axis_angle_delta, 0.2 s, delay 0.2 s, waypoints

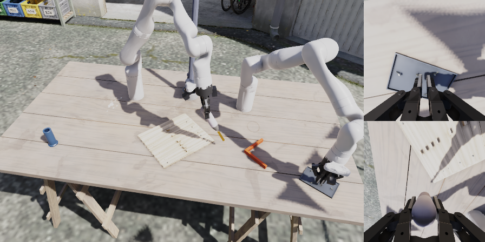R 400 125 225, 10 17 -98, -97 -22 -14, 35. L 553 652 44, -2 -4 -100, -20 -98 5, 8. Camera 1323 159 1017, -72 -12 -68, -16 99 0

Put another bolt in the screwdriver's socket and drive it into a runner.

right position: 0.0 0.0 0.2; rotation: 0.33 -0.67 0.67 0.7; gripper: 2.5
left position: -0.1 -0.6 0.0; rotation: -0.01 0.06 1.00 28.8; gripper: 0.9
